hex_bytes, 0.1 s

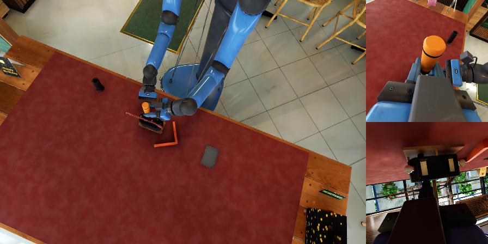R -121 1064 385, -8 49 -87, 100 1 -9, 0. L -104 940 355, -84 53 9, 10 -1 100, 32. Base. Camera 1154, 7 95 31, 100 -7 0

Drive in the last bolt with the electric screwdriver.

800800800800800800FF480B8007F9800800800FFF800800800
